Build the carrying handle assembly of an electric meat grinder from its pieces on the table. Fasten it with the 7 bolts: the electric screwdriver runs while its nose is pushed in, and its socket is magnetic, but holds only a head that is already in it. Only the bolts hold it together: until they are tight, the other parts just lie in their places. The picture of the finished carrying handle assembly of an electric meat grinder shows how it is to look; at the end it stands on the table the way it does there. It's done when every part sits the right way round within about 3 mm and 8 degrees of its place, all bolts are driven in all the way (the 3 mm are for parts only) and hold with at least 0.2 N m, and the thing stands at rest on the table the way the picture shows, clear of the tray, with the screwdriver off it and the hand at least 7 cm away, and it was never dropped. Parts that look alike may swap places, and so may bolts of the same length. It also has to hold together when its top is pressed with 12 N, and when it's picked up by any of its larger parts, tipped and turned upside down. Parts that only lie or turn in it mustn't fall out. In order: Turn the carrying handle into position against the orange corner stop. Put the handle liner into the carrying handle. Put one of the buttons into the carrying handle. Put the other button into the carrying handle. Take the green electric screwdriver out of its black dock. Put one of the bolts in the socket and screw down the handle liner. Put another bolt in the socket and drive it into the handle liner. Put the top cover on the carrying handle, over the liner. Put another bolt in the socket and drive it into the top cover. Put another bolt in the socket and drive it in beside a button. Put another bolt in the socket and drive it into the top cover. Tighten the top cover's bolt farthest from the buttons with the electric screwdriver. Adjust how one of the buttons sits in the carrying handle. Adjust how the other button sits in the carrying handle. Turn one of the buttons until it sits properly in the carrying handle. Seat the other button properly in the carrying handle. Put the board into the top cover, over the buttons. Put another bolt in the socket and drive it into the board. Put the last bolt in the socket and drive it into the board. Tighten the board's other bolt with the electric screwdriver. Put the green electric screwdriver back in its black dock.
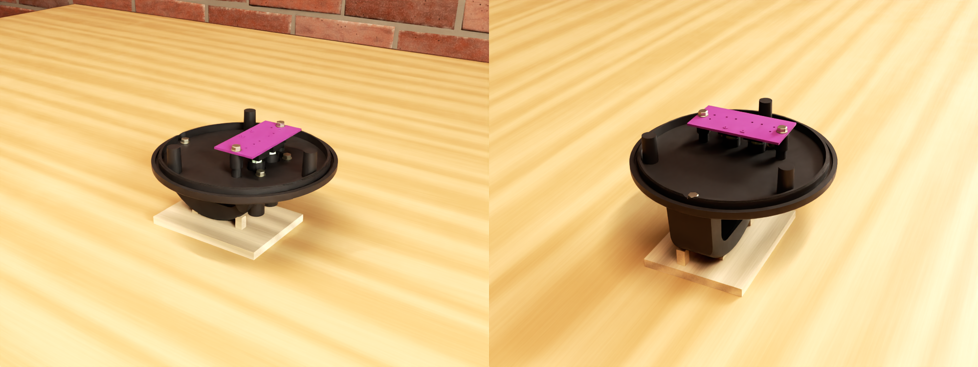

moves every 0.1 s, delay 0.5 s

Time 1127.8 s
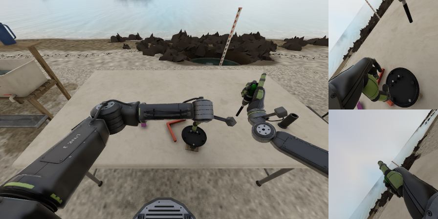C545 R585571363445480581583479551000t568594580i522547583m506536571r488535571l472543574e629575251 L537613339492600502479500402018t517476607i517429608m507457574r490459566l479461560e459568311 E500545

L498501498499475497500t500501499i500502499
L498503498500482498500t500497499i501504498m500500498r500500498l500500498e513499495
L499508499500490499500t500499500i500499500m500500501r500501500l500501500
L499511500i500498501m500500501r500500501
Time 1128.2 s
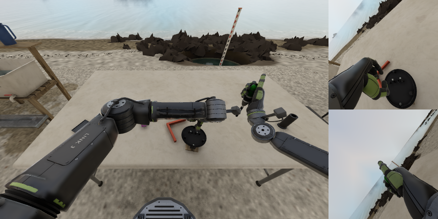C545 R585571363445480581583479551000t568594580i522547583m506536571r488535571l472543574e629575251 L537614339498600495526496403008t517470606i518436608m507457574r490459566l479461560e468564309 E500545

L499513499
L498512499
L499512499
L499512499
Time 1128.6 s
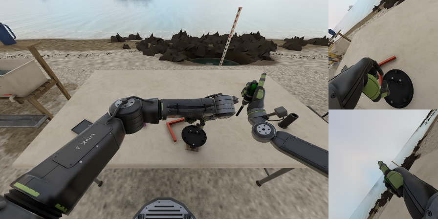C545 R585570363445480581583478551000t568594580i522547583m506536571r488535571l472543574e628574251 L537614339503600494556493417006t518469606i518439607m507457573r490459565l478461559e473563308 E500545

L499511499
L498511499
L498508499
L499505499
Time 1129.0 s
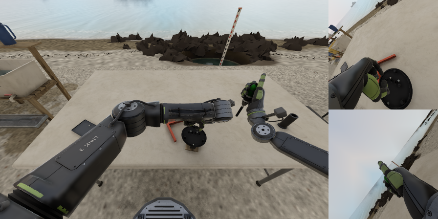C545 R585571363445480581583479551000t568594580i522547583m506536571r488535571l472543574e629575251 L537621339503600494557493418007t518469606i518437608m507457574r490460566l478462560e474567307 E500545

hold
hold
hold
hold
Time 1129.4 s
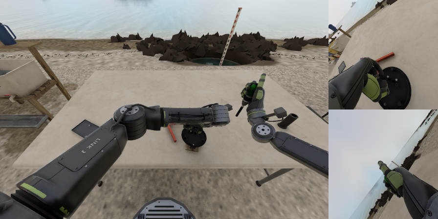C545 R585571363445480581583479551000t568594580i522547583m506536571r488535571l472543574e629575251 L537626339503600494556493418007t518469606i518437608m507457574r490460566l478462560e474570306 E500545

hold
hold
hold
hold
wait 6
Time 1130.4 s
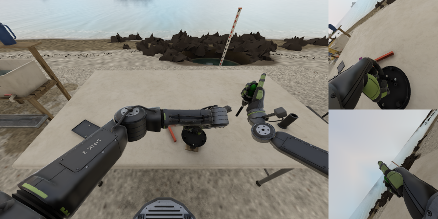C545 R585571363445480581583479551000t568594580i522547583m506536571r488535571l472543574e629575251 L537627339504600494557493418007t518469606i518437608m507457574r490460566l478462560e474570306 E500545

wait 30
L498500499
L499502499
L499505499
L500507499e504501498
L500507499
L500505499
L499504499
L499502499
L499501499
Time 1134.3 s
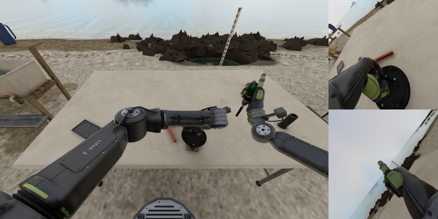C545 R585571363445480581583479551000t568594580i522547583m506536571r488535571l472543574e629575251 L537630339503600494557493418007t518469606i518437608m507457574r490460566l478462560e474571306 E500545

L499501499
hold
L498500499
hold
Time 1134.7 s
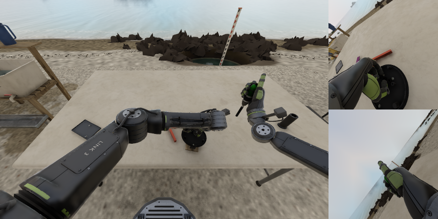C545 R585571363445480581583479551000t568594580i522547583m506536571r488535571l472543574e629575251 L537632339503600494557493418007t518469606i518437608m507457574r490460566l478462560e475572305 E500545

hold
L499499499
Li499500500
hold
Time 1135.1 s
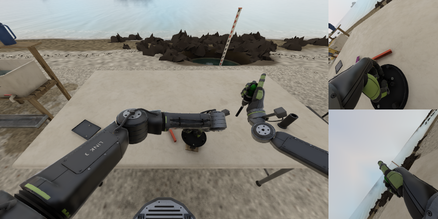C545 R585571363445480581583479551000t568594580i522547583m506536571r488535571l472543574e629575251 L537633339504600494557493418007t518469606i518437608m507457574r490460566l478462560e475572305 E500545

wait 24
Li500499501
hold
hold
hold
Li499499500
hold
hold
hold
hold
hold
hold
Lt500495500i501505500
hold
Li501505500
Li500505500
Li500505500
Lt500502500i499500500
Lt500500499i500500499m500500499r500500498l501499499
